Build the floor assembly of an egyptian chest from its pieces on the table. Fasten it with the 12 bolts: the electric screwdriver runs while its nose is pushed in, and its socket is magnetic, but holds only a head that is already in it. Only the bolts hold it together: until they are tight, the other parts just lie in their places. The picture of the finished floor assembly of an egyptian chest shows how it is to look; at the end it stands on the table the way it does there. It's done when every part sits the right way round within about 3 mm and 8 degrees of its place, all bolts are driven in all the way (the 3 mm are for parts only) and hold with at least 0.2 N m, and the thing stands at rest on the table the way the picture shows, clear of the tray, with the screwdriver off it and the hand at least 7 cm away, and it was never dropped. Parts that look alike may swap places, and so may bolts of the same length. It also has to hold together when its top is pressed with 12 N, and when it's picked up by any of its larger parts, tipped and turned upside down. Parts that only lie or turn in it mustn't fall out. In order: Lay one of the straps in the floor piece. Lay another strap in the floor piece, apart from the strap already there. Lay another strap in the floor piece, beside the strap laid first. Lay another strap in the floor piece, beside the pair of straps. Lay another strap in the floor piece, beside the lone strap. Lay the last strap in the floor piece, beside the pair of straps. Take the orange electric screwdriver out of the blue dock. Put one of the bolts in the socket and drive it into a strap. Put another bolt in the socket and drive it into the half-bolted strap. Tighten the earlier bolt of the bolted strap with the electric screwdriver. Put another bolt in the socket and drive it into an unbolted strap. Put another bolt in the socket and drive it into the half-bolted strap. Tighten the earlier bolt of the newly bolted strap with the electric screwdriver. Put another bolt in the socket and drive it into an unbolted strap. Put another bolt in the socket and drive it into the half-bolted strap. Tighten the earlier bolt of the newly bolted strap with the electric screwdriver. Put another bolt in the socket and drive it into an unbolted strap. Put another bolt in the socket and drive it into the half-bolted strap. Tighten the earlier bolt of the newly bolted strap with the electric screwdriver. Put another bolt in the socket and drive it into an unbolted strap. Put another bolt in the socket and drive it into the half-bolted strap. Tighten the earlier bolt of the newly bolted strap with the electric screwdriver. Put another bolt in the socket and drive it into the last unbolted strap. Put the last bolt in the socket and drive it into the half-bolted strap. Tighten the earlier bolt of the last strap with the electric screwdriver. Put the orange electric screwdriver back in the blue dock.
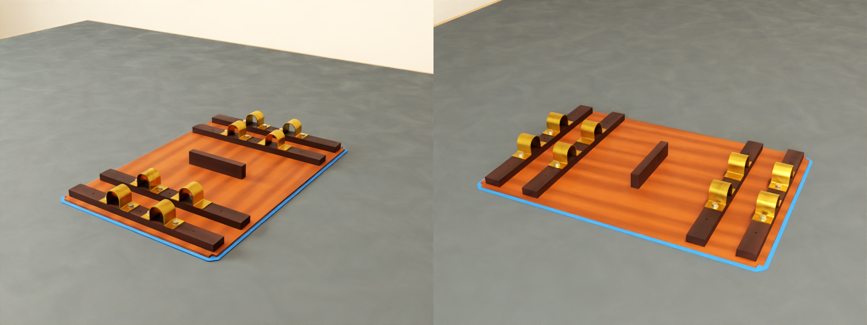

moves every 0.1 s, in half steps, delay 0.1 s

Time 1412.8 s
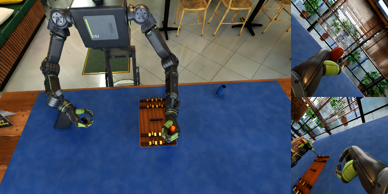C557 R428675328590542510511502401001t518535607i518559608m506543574r490540566l479539560e345668414 L511658293425495434434511574000t535436602i520462567m506464567r491467563l478469560e535666418

L499512501r498489492
L496510501
L497506500
L499504501
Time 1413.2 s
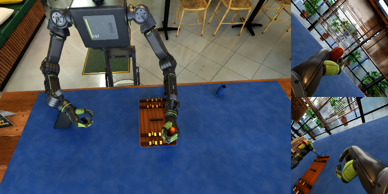C557 R428675328590542510511502401001t518535607i518559608m506543574r490540566l479539560e345668414 L511661293425495434434512574000t535436602i520462567m506464567r491467563l478469560e531668418

L499504501
L499506501
L500506500
hold
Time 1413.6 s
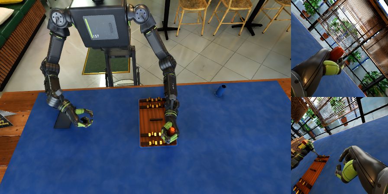C557 R428675328590542510511501401001t518535607i518559608m506543574r490540566l479539560e345668414 L511661293425495434434512574000t535436602i520462567m506464567r491467563l478469560e531668418

L500506503
hold
Ll500491489
L498504504i500491490
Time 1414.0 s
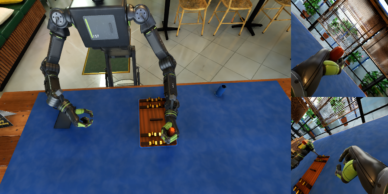C557 R428675328590542510511502401001t518535607i518559608m506543574r490540566l479539560e345668414 L511662293425496434434512574000t535436602i520462567m506464567r491467563l478469560e531668418

L497504503
hold
L499504501
L500504500
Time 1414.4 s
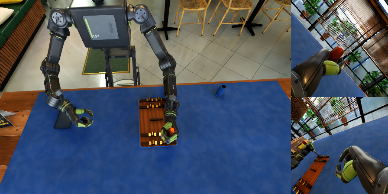C557 R428675328590542510511501401001t518535607i518559608m506543574r490540566l479539560e345668414 L511662293425496434434512574000t535436602i520462567m506463567r491467563l478469560e531668418

L501506501
Lm499490493
Ll500491488
L500506503
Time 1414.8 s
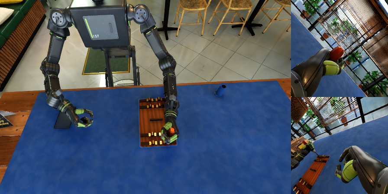C557 R428675328590542510511501401001t518535607i518559608m506543574r490540566l479539560e345668414 L511662293425496434434512574000t535436602i520462567m505463567r491467563l478469560e531668418

L500508503
hold
Li501492490
hold
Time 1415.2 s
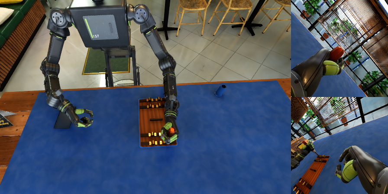C557 R428675328590542510511501401001t518535607i518559608m506543574r490540566l479539560e345668414 L511662293425496434434512574000t535436602i520462567m505463567r491467563l478469560e531668418

hold
hold
hold
hold
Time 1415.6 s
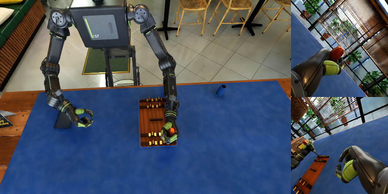C557 R428675328590542510511501401001t518535607i518559608m506543574r490540566l479539560e345668414 L511662293425496434434512574000t535436602i520462567m505463567r491467563l478469560e531668418

hold
hold
hold
hold
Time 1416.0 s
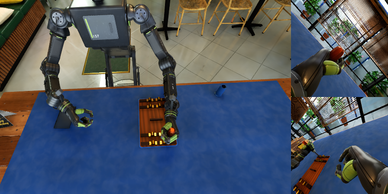C557 R428675328590542510511501401001t518535607i518559608m506543574r490540566l479539560e345668414 L511662293425496434434512574000t535436602i520462567m505463567r491467563l478469560e530668418

hold
hold
hold
hold
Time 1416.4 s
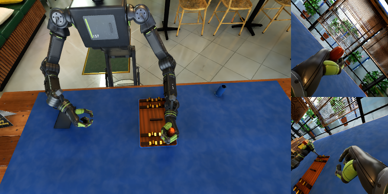C557 R428675328590542510511501401001t518535607i518559608m506543574r490540566l479539560e345668414 L511662293425496434434512574000t535436602i520462567m505463567r491467563l478469560e531668418

hold
Li500492489
L501504504m500490493
L503502503499498501500
